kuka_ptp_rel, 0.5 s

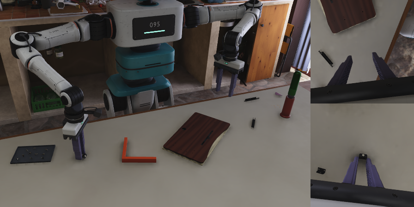R joints 85 77 -108 105 -97 69 -27, 386 -421 13, -1 -1 -100, 84 -55 0, 23. L joints 114 71 -122 132 -91 78 -11, 330 290 113, 0 0 -100, -94 -34 0, 60. Torso joints 334. Base. Camera 1288 -531 774, -77 37 -52, 42 91 2

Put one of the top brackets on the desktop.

R: PTP_REL {A1 1.90, A2 1.55, A3 2.33, A4 1.92, A5 3.41, A6 2.72, A7 -1.41}
R: GRIP(17.8)
L: PTP_REL {A1 -4.40, A2 -1.19, A3 3.52, A4 -5.32, A5 8.49, A6 -9.26, A7 -20.55}
L: GRIP(50.4)
